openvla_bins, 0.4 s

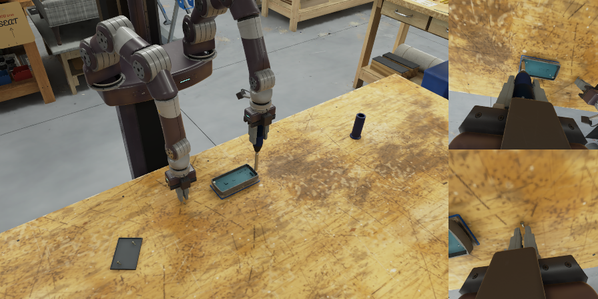R -147 164 1321, 0 76 65, -88 31 -36, 10. L 117 -42 1284, 1 76 65, -84 35 -41, 37. Base. Camera 1767, 0 -76 -65

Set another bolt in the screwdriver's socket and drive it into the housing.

127 133 132 127 120 121 27 128 128 128 128 128 128 74 128 128 128
